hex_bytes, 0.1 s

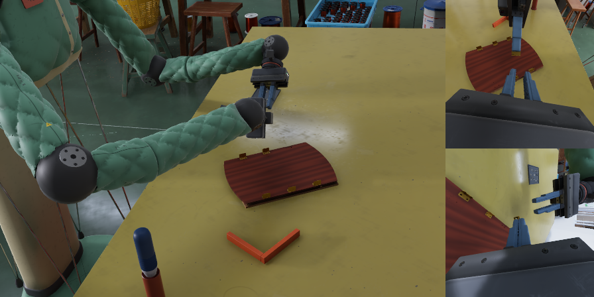R 52 748 1313, 23 55 81, 9 -84 54, 0. L 66 742 1399, -24 55 -80, -92 13 36, 18. Camera 1655, -5 54 84, 100 9 0

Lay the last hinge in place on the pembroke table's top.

7BE7F886F944838768FFF76D8637117AF728956E97
